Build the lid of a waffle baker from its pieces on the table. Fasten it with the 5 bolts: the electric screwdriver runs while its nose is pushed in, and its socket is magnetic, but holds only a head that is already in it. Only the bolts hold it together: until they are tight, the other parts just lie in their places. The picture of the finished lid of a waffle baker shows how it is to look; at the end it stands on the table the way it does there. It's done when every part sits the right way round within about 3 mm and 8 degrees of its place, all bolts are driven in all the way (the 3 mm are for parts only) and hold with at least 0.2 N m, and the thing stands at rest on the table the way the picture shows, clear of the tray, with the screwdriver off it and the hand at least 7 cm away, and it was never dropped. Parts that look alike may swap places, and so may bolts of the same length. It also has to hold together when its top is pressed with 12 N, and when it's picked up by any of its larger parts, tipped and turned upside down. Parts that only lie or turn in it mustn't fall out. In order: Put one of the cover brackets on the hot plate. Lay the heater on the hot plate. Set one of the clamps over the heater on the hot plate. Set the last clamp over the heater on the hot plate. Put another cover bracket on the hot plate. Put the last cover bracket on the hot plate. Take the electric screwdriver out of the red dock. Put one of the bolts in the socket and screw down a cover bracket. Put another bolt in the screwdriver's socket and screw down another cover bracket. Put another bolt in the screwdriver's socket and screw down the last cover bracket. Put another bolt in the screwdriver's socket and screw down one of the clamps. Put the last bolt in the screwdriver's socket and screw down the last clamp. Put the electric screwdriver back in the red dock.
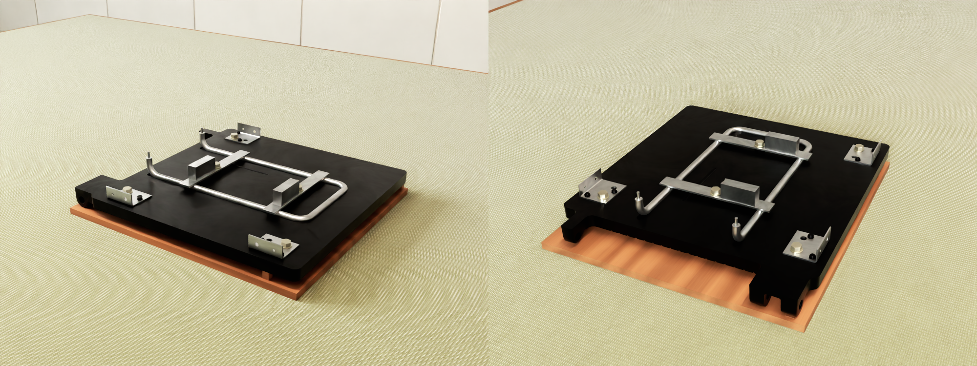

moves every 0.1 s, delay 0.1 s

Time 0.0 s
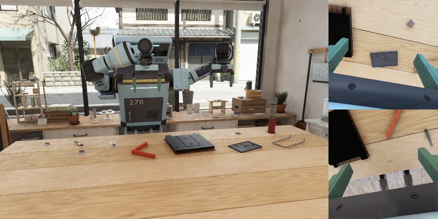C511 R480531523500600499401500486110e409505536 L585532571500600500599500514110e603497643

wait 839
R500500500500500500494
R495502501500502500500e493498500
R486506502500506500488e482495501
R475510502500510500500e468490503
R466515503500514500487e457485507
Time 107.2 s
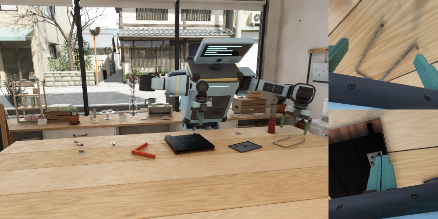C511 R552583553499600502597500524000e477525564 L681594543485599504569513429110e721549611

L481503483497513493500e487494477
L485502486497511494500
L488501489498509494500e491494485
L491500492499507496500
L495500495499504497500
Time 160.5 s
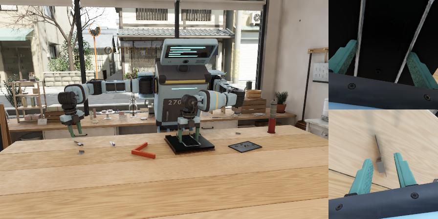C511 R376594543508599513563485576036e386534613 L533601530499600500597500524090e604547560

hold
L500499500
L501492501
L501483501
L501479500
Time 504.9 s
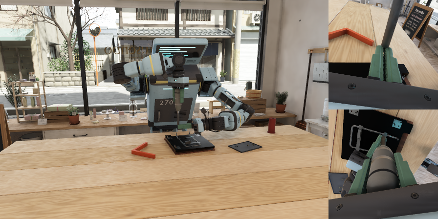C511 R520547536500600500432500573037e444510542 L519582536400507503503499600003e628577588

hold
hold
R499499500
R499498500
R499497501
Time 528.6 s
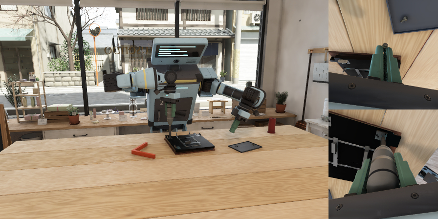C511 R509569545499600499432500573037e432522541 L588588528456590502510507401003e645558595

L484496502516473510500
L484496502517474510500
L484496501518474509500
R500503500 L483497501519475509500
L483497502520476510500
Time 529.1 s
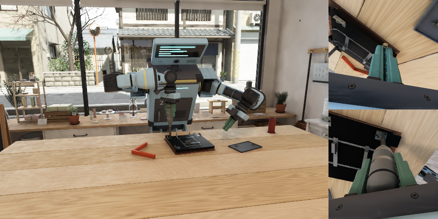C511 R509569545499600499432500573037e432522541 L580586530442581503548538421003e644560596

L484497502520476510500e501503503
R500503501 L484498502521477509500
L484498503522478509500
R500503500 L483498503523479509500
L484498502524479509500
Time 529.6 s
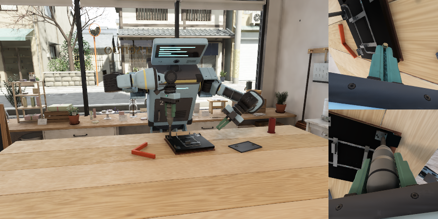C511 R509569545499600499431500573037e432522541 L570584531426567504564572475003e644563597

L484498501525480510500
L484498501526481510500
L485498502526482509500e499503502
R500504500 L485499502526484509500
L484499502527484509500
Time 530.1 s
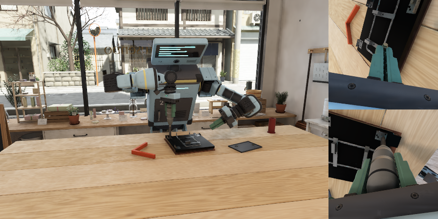C511 R509569545499600499432500573037e432522541 L562583533416554504552580529003e643566598

L483500502528485509500
L484499502528486509500
L485499502529488509500e498504500
L485499502530489509500
L485498502530489509500
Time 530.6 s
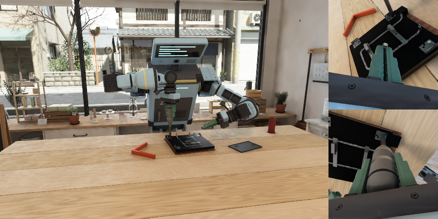C511 R509569545499600499432500573037e432522541 L553582534407537504526557578003e642569598

L485499502530490509500
L486499502529492509500
L487500501526494508500
L490500501520496506500
L493500501513497504500
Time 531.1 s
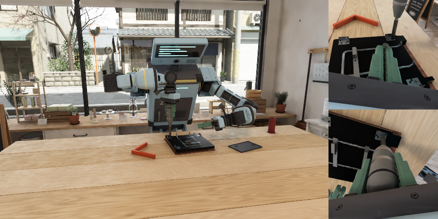C511 R509569545499600499432500573037e432522541 L545582535402519504505505600003e639573598

hold
hold
hold
L500500500500500500500
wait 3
R500502500
R500498500
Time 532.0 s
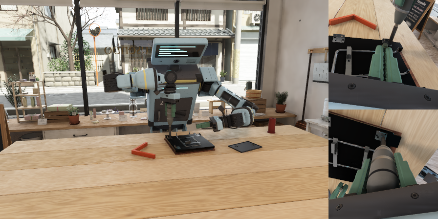C511 R509569545499600499432500573037e432522541 L544582535401516503503497600003e639574598

R500495500
R500493500
R500487500 L499500500
R501477500 L492499500e499498496
R503470498 L483499501
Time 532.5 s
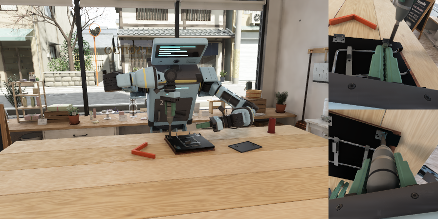C511 R509566545500600500432500573037e432521542 L544582535401516503503497600003e639574598

R509464492 L471499501
R516461486 L463500501
R520462483e522471504 L461501501
R520465483e521468506 L464501501
R515472487 L472499501
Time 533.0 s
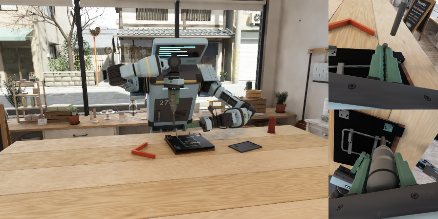C511 R516546539499600500432500573037e442507543 L526582536401516504503497600003e631576590

R509481491 L481499500
R504491496 L491501501
hold
hold
R500499500 L500500500
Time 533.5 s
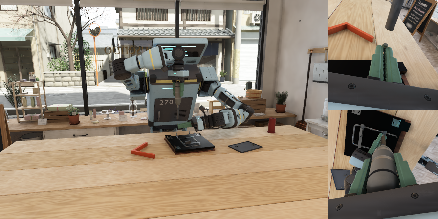C511 R520539536499600500432500573037e445504544 L519581537401516503503497600003e628576588

hold
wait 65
R500502500
R501510501
R502514501
R502510501
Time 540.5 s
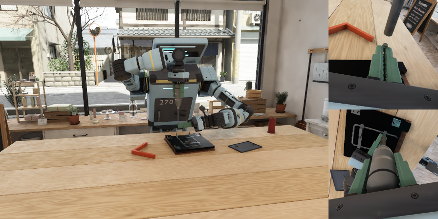C511 R520542536499600500432500573037e445505543 L519581537401516503503497600003e628576588

R501506501 L500499500
R500504501
R499504500
R499504500
R499505501
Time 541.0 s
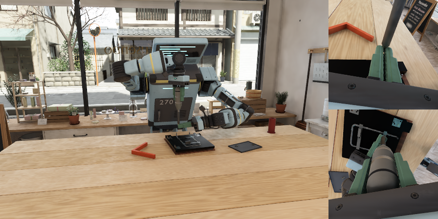C511 R520546536500600500432500573037e444507542 L519582537401517503503497600003e628576588

R499506501
R500506501 L500497500500500502500
L500497499500500505500
L500497499500499507500
L499498500500499508500
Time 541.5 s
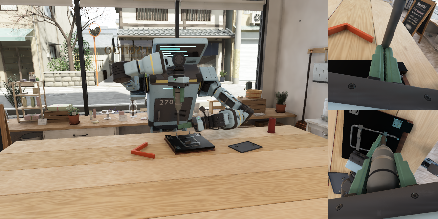C511 R520547536500600499432501573037e444508542 L519582536401512503503497600003e627579589

L499498500500500508500
L499498500500500508500
L500498499500499506500
hold
R500501501 L500498500501500502500
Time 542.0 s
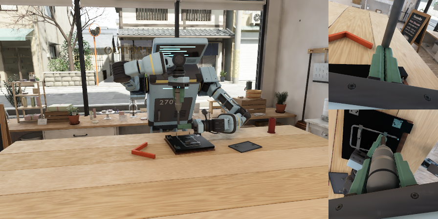C511 R520547536500600499432501573037e444508542 L519582536400502502502498600002e625584592

R500500501
R500498501 L500498500500500501500
R500498501
R500498501
hold
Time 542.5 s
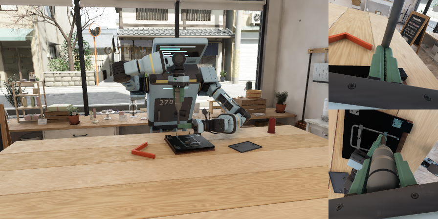C511 R520546536500600499432501573037e444508542 L519581536400501503503497600002e625584592

L500501500
hold
hold
hold
hold
hold
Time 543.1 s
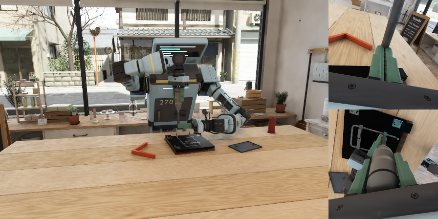C511 R520546536500600499432501573037e444508542 L519581536400501503503497600002e625584592

hold
hold
hold
hold
hold
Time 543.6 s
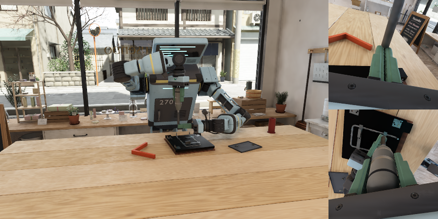C511 R520546536500600499432501573037e444508542 L519581536400501503503497600002e625584592

hold
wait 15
L500500500500500500515
L500500500500500500513
hold
hold
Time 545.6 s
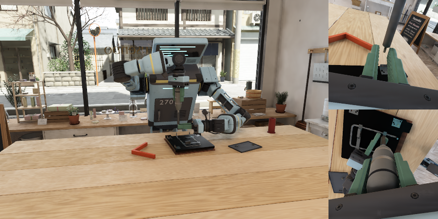C511 R520546536500600500432500573037e444508542 L519581536400501503503497600015e625584592

hold
R500500495 L506500500
R500503487 L515501499
R499507478e500503499 L525502499496500498500e515494507
R498510469 L533502499489501496500
R498511463 L532501499481502494500
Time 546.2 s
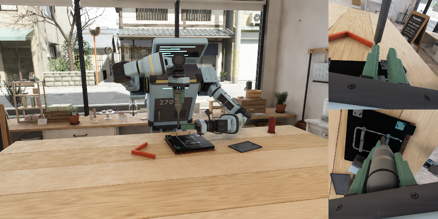C511 R520549529499600500432500573037e445510542 L527582536400503503503502600015e630582595

R498512459 L526502499474502491503
R499513459 L522502498469504490500
R500513462 L521502498468506489500
R500513472 L521502498468507489495e511487501
R499512485 L522502498469508489500
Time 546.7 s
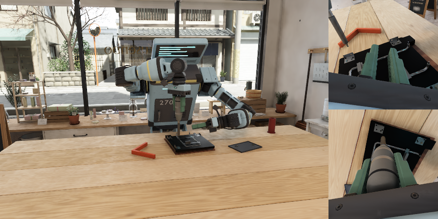C511 R519555510500600500432500573037e448514540 L539583535402519503512546588018e635579597

R500508495 L521501498470509489500
R500503499 L521501498470510489500
L521502499471512489500
L522502499471513489500
L523502498471515489503
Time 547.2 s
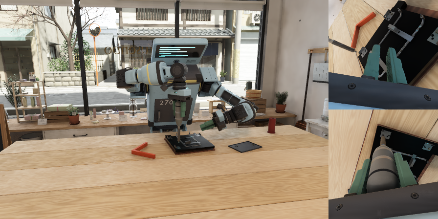C511 R519559506500600500432500573037e449517540 L552584533409542503540583539013e640572598

L522503499472516489500
L522503499473517490495e506489500
L522503499474518489500
L522503498474519489500
L522503498475520489500
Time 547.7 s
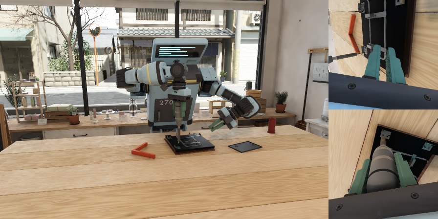C511 R519559506500600499432500573037e449517540 L563586533419559503558580485011e643568598

L524503498476521489500
L524503499477522489500
L523503498478524489500
R500499500 L522503497479525489500
L522504498480525489500
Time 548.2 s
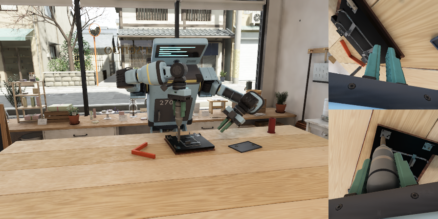C511 R519559506500600500432500573037e449517540 L577587531436577503551545427011e644564597

L522504498481526488500
L523504498482527488500
L523505498483527489500e503491500
L523505499485528489500
L523505499486529489500
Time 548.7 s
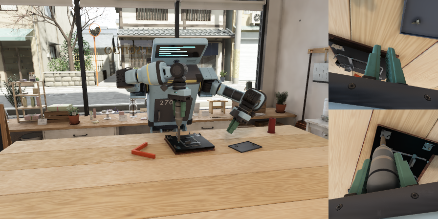C511 R519559506500600500432500573037e449516540 L590590529454589502511508401011e645560597

L523505499487530489500
L523504498488530489500
L523504498490530489500
L523505498491530488500
L523505498492531488500
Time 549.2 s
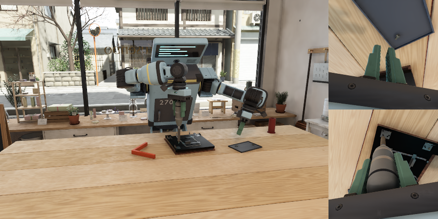C511 R519559506500600500432500573037e449517540 L601592528473596501461490409011e646557596

L523504499493532489500
L523504499495531489500
L524503499496530489500e504491501
L520503499498526491500
L514502499499520493500
